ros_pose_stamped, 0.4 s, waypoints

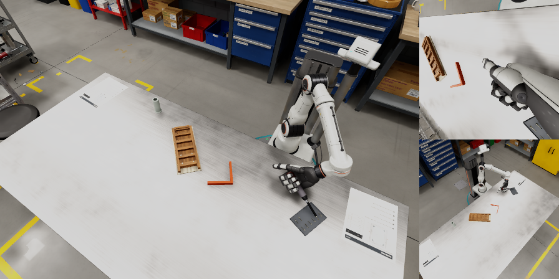R 535 49 842, 78 -59 -19, -42 -27 -87, 0, tips 92 136 113, 31 53 87, 8 50 79, -17 52 69, -40 57 89. Base. Camera 1151 50 1847, -54 -32 -78, -51 86 0
pose: {position: {x: 0.5350, y: 0.0486, z: 0.8420}, orientation: {x: -0.502, y: 0.587, z: -0.620, w: 0.138}}
gripper: {position: 0.0000}
thumb: {thumb_x: 0.0919, thumb_y: 0.1355, thumb_z: 0.1132}
index: {index_x: 0.0312, index_y: 0.0531, index_z: 0.0872}
middle: {middle_x: 0.0079, middle_y: 0.0503, middle_z: 0.0786}
ring: {ring_x: -0.0166, ring_y: 0.0518, ring_z: 0.0694}
little: {little_x: -0.0403, little_y: 0.0565, little_z: 0.0888}
base: {forward: 0.0000, left: 0.0000, turn_left: 0.000}

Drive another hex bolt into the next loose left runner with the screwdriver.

pose: {position: {x: 0.5370, y: 0.0507, z: 0.8412}, orientation: {x: -0.500, y: 0.588, z: -0.619, w: 0.143}}
thumb: {thumb_x: 0.0910, thumb_y: 0.1363, thumb_z: 0.1129}
index: {index_x: 0.0313, index_y: 0.0567, index_z: 0.0833}
middle: {middle_x: 0.0076, middle_y: 0.0548, middle_z: 0.0790}
ring: {ring_x: -0.0167, ring_y: 0.0527, ring_z: 0.0677}
little: {little_x: -0.0397, little_y: 0.0572, little_z: 0.0874}
base: {forward: 0.0001, left: 0.0009, turn_left: 0.000}
